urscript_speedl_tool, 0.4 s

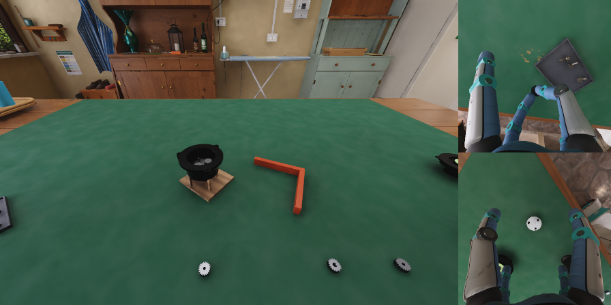R 633 184 141, 0 100 0, -100 0 -8, 126, tips 0 -73 123, 72 0 123, 0 72 123, -72 0 123. L -542 233 149, 0 100 1, 55 -1 83, 5, tips 0 11 122, 81 0 120, 0 -8 121, -75 0 122. Base. Head -3 35. Camera 295, 0 57 82, 100 0 0

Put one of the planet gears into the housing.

speedl(in_tool([0.000, 0.000, 0.000, 0.00, 0.00, 0.00]), a=5) # right
rq_move(0) # right
set_thumb([0.000, 0.000, 0.000]) # right
set_index([0.000, 0.000, 0.000]) # right
set_middle([0.000, 0.000, 0.000]) # right
set_ring([0.000, 0.000, 0.000]) # right
speedl(in_tool([-0.098, 0.134, -0.012, -0.02, 0.02, -0.02]), a=5) # left
rq_move(254) # left
set_thumb([0.000, 0.000, 0.000]) # left
set_index([0.000, 0.000, 0.000]) # left
set_middle([0.000, 0.000, 0.000]) # left
set_ring([0.000, 0.000, 0.000]) # left
set_base([0.000, 0.000, 0.000])
set_head([0.00, 0.00])
